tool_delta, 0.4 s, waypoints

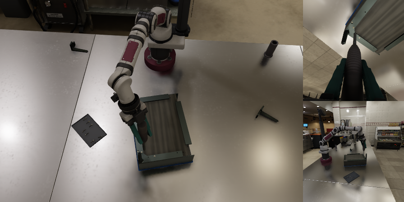R -27 853 398, 28 91 -30, 75 -1 66, 32. Camera 1108, 0 84 54, 100 0 0

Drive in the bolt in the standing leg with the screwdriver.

R511494504501500500468
